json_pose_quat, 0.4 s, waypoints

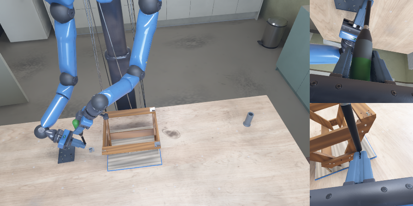R 497 -223 936, 23 87 -43, 97 -26 0, 2. L 500 -216 1094, 0 -65 -76, 100 0 -1, 38. Base. Camera 1253 102 2051, -67 7 -74, 13 99 -3
{"right": {"position": [0.497, -0.223, 0.936], "rotation": [0.324, -0.670, -0.516, -0.424], "gripper": 0.002}, "left": {"position": [0.500, -0.216, 1.094], "rotation": [0.244, 0.663, 0.663, -0.247], "gripper": 0.038}, "base": [0.000, 0.000, 0.000]}

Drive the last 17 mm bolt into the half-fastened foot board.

{"right": {"position": [0.497, -0.223, 0.937], "rotation": [0.324, -0.670, -0.516, -0.425], "gripper": 0.000}, "left": {"position": [0.500, -0.215, 1.093], "rotation": [0.256, 0.629, 0.695, -0.236], "gripper": 0.029}}
